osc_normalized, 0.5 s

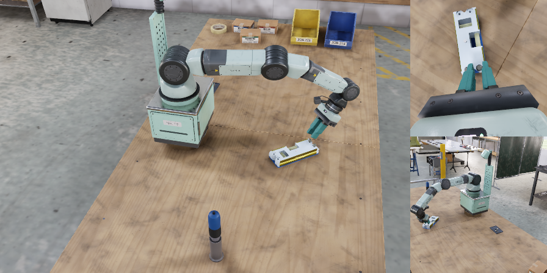R 535 52 71, -47 -34 -81, -61 79 3, 20. Camera 523 -1309 1183, -24 72 -65, 96 27 -5

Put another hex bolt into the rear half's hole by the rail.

[-0.325, 0.180, -0.026, 0.125, -0.053, 0.291, 0.58]
